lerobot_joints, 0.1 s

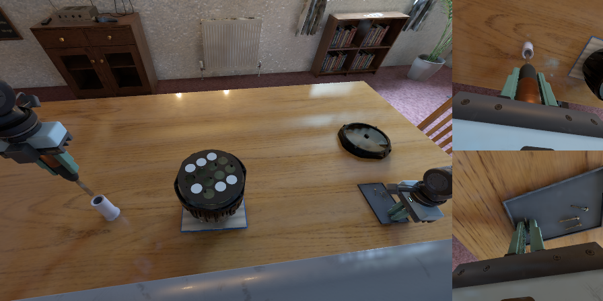R joints 10 75 -16 88 74 -66 -80, 333 -589 15, 0 -1 -100, 99 -13 0, 9. L joints 126 61 -110 107 97 -83 44, 458 339 258, 0 0 -100, 0 -100 0, 31. Torso joints 472. Base. Camera 147 -9 628, 65 -8 -75, -12 -99 0
{"right_j1.pos": 10.0, "right_j2.pos": 74.7, "right_j3.pos": -15.9, "right_j4.pos": 87.9, "right_j5.pos": 74.1, "right_j6.pos": -66.4, "right_j7.pos": -79.9, "right_grip.pos": 8, "left_j1.pos": 125.6, "left_j2.pos": 61.2, "left_j3.pos": -110.1, "left_j4.pos": 107.3, "left_j5.pos": 96.9, "left_j6.pos": -83.4, "left_j7.pos": 44.2, "left_grip.pos": 28, "t1.pos": 471.7, "forward.pos": 0.0, "left.pos": 0.0, "turn_left.pos": 0.0}

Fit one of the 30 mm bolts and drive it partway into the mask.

{"right_j1.pos": 10.2, "right_j2.pos": 74.5, "right_j3.pos": -16.0, "right_j4.pos": 87.8, "right_j5.pos": 74.0, "right_j6.pos": -66.4, "right_j7.pos": -80.0, "right_grip.pos": 0, "left_j1.pos": 125.7, "left_j2.pos": 61.2, "left_j3.pos": -110.0, "left_j4.pos": 107.3, "left_j5.pos": 96.9, "left_j6.pos": -83.5, "left_j7.pos": 44.3, "left_grip.pos": 1, "t1.pos": 471.7, "forward.pos": 0.2, "left.pos": 0.0, "turn_left.pos": 0.0}
